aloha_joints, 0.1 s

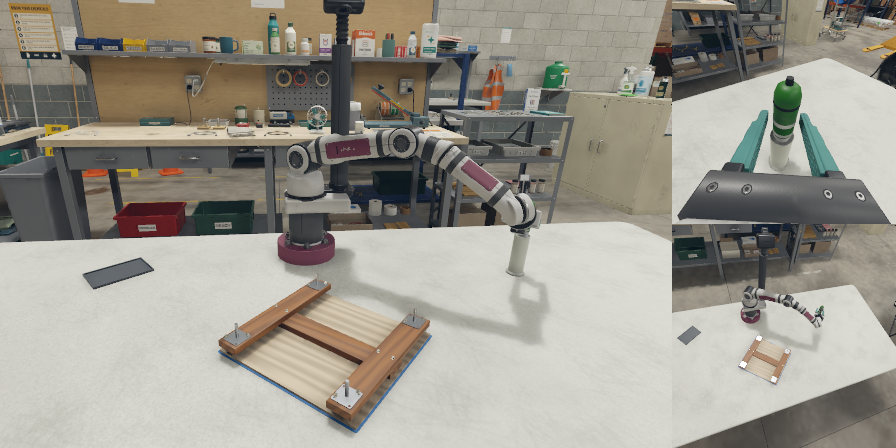R joints -50 70 50 41 93 34, 179 565 908, -70 59 -41, 64 77 0, 46. Camera 1093 -66 1278, -92 13 -36, 13 99 2
[-0.880, 1.228, 0.875, 0.716, 1.626, 0.594, 0.57]

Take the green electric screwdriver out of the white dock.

[-0.880, 1.229, 0.873, 0.717, 1.625, 0.596, 0.57]
